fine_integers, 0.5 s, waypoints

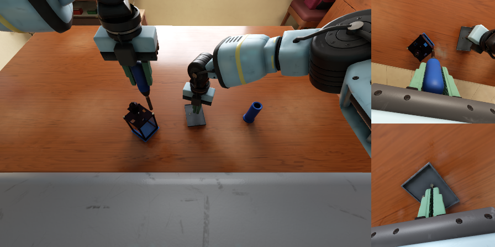R 541 -46 785, -7 2 -100, -31 -95 0, 4. L 468 115 1025, -1 0 -100, 0 -100 0, 31. Base. Head 0 60. Camera 178 0 1301, 50 0 -87, 0 -100 0
54068,-4633,78471,-30903,4843,1075,397,46843,11499,102532,-31383,65,103,3131,0,0,0,-2,10479

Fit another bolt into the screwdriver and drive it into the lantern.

53910,-4620,77513,-30909,4835,1043,699,46824,11499,102644,-31383,65,101,0,0,-23,0,-28,10451
